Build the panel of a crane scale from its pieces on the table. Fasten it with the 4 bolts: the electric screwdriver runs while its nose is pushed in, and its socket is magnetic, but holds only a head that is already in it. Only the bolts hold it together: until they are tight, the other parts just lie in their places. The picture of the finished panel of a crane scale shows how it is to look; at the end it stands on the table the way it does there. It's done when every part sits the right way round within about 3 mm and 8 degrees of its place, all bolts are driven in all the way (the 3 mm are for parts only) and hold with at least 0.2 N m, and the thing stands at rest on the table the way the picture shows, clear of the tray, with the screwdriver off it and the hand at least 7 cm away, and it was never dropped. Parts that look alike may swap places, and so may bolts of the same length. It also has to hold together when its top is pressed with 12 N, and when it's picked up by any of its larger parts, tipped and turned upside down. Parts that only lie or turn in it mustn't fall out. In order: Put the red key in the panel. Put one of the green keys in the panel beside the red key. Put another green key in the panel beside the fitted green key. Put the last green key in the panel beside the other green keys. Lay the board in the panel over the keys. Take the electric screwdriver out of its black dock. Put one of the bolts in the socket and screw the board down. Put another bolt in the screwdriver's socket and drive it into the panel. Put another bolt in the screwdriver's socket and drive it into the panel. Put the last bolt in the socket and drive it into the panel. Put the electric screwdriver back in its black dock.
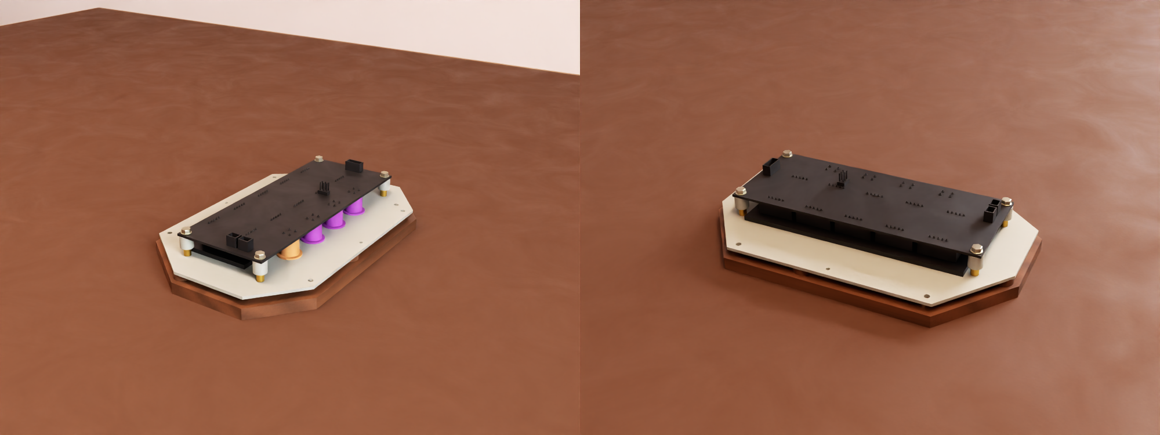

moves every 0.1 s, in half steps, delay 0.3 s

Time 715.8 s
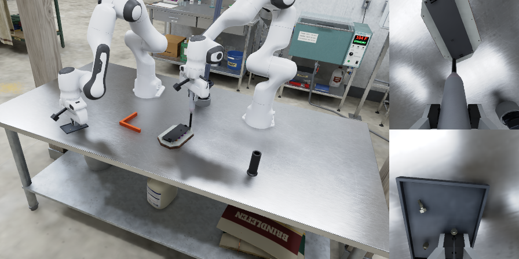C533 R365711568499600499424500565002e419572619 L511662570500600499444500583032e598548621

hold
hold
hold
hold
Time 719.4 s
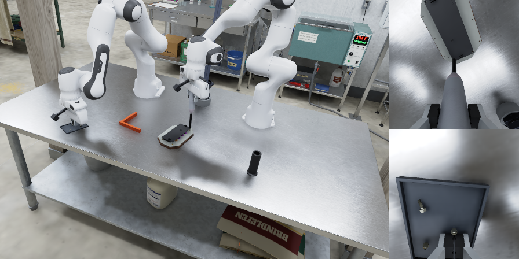C533 R365711568499600499424500565002e419572619 L511663570500600499444500583032e598548620

hold
hold
hold
L502504499
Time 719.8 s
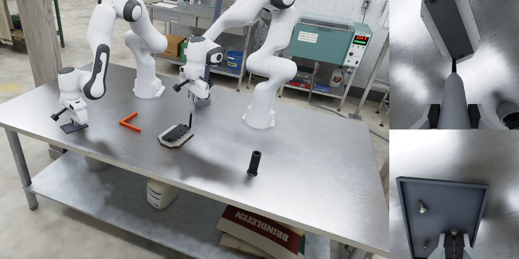C533 R365711568499600499424500565002e419572619 L511663570500600499444500583032e598548620

L502500499
L503498501
L503498501
L503498501
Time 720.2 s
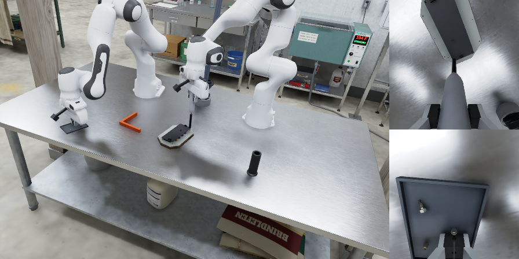C533 R365711568499600499424500565002e419572619 L511663570500600500444500583032e598548620

hold
hold
hold
hold
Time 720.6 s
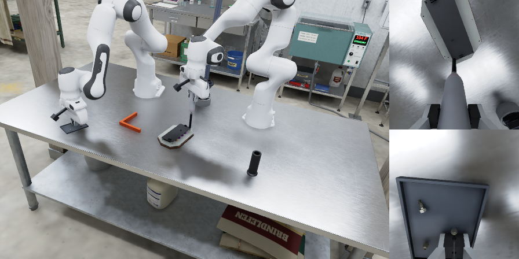C533 R365711568499600499424500565002e419572619 L512663570499600499444500583032e598548621

hold
hold
hold
hold
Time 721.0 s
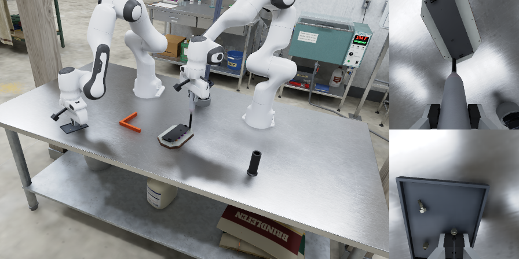C533 R365711568499600499424500565002e419572619 L512663570499600499444500583032e598548621

hold
hold
hold
hold
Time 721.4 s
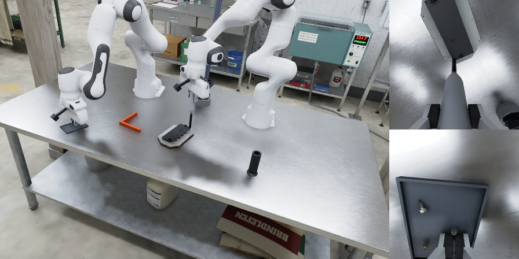C533 R365711568499600499424500565002e419572619 L512663570499600499444500583032e598548621

hold
hold
hold
hold
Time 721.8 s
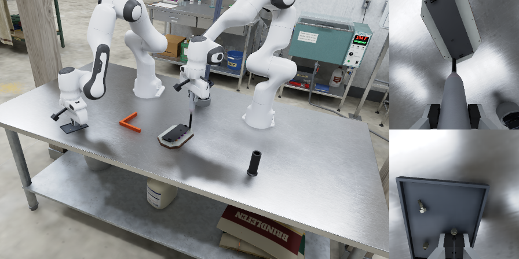C533 R365711568499600499424500565002e419572619 L512663570499600499444500583032e598548621

hold
hold
hold
hold
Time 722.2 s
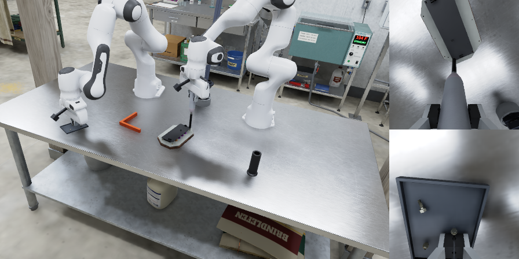C533 R365711568499600499424500565002e419572619 L512663570499600499444500583032e598548621

hold
hold
hold
hold
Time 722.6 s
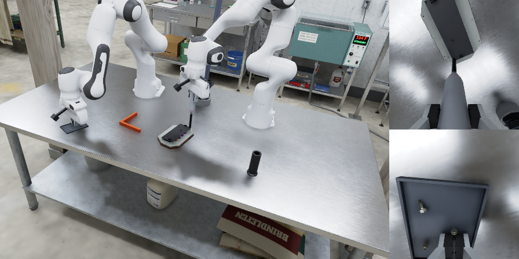C533 R365711568499600499424500565002e419572619 L512663570499600499444500583032e598548621

hold
hold
hold
hold
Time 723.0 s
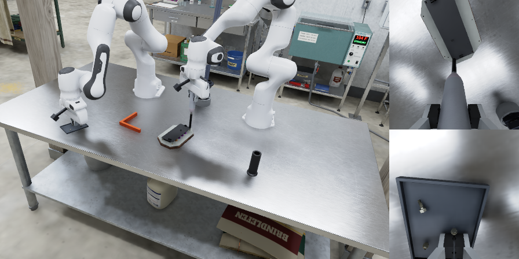C533 R365711568499600499424500565002e419572619 L512663570499600499444500583032e598548621

hold
hold
hold
hold
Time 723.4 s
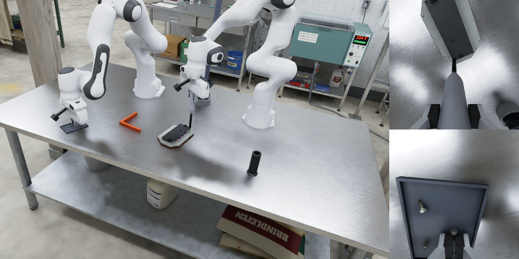C533 R365711568499600499424500565002e419572619 L512663570499600499444500583032e598548621

hold
hold
hold
hold
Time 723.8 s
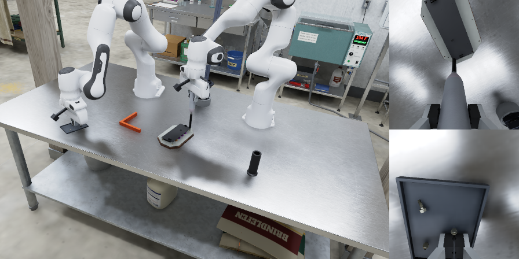C533 R365711568499600499424500565002e419572619 L512663570499600499444500583032e598548621

hold
hold
hold
hold
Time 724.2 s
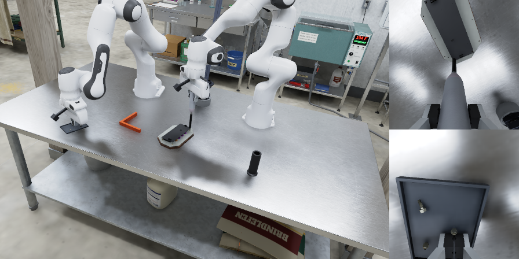C533 R365711568499600499424500565002e419572619 L512663570499600499444500583032e598548621

hold
hold
hold
hold
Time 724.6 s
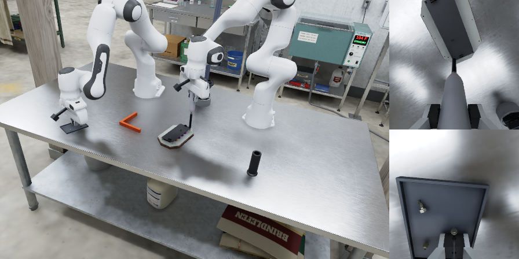C533 R365711568499600499424500565002e419572619 L512663570499600499444500583032e598548621

hold
hold
hold
hold
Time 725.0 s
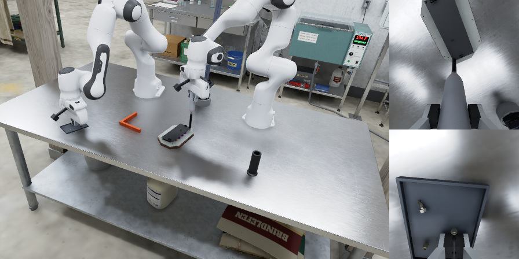C533 R365711568499600499424500565002e419572619 L512663570499600499444500583032e598548621

hold
hold
hold
hold
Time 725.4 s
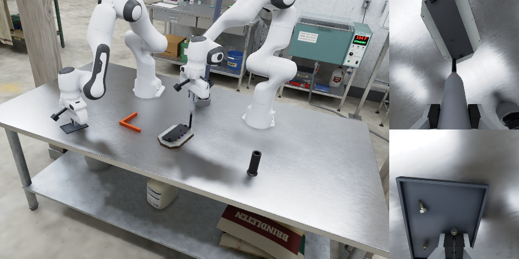C533 R365711568499600499424500565002e419572619 L512663570499600499444500583032e598548621

hold
hold
hold
hold
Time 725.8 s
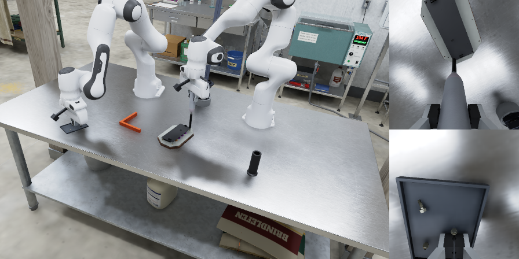C533 R365711568499600499424500565002e419572619 L512663570499600499444500583032e598548621

hold
hold
hold
hold
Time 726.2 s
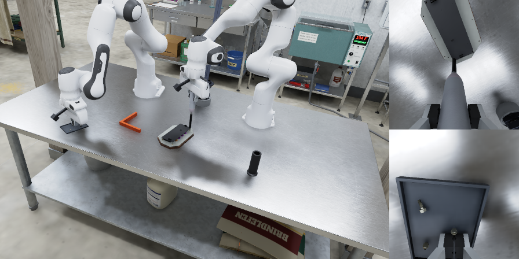C533 R365711568499600499424500565002e419572619 L512663570499600499444500583032e598548621

hold
hold
hold
R500492500
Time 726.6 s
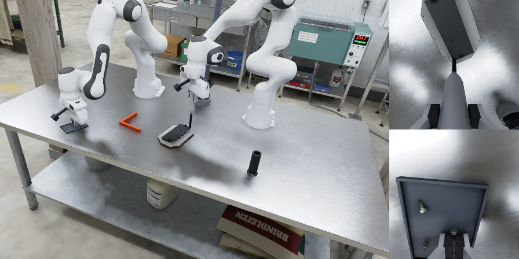C533 R365711568499600499424500565002e419572619 L512663570499600499444500583032e598548621

R501476502 L500500500
R502456499499504498500 L500504500
R505444498500516496500 L500506500
R510442498498530490500 L500508500
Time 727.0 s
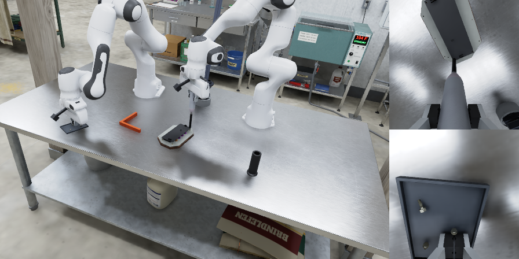C533 R365710568499600499424500565002e419571620 L512663570499600499444500583032e598548621

R521452497498542486500 L500508500
R529466496499550483500e516480521
R534476493500554480500
R535480495501556478500
